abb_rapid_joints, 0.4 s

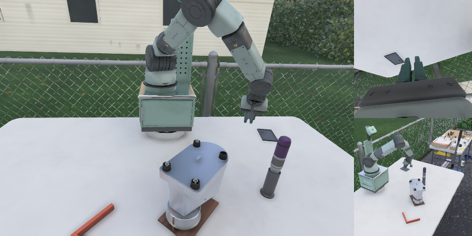R joints -18 51 45 113 -13 35 -96, 176 353 160, -43 16 -89, -35 -94 0, 13. Camera 923 -43 551, -89 10 -45, 9 100 4
MoveAbsJ [-17.6,51.1,45.3,113.5,-13.1,35.0,-95.6], vmax, fine, tool0;
g_MoveTo 12.7;

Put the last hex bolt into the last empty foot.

MoveAbsJ [-33.7,56.1,40.6,107.8,-13.6,28.1,-85.7], vmax, fine, tool0;
